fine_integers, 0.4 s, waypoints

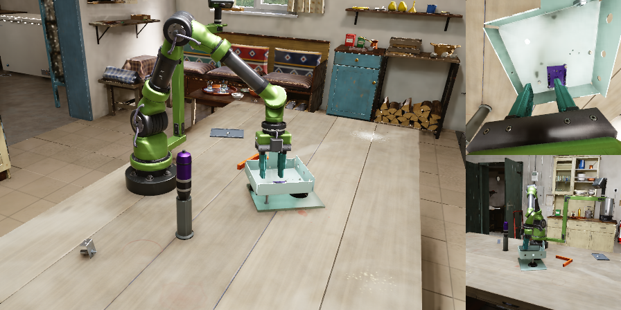R 385 54 866, 7 -10 -99, 84 54 1, 43. Camera 668 -895 1361, -36 84 -41, 91 41 4
38511,5444,86606,14563,26588,-789,4303

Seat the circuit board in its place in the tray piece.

41313,7082,86844,16391,26699,66,4851
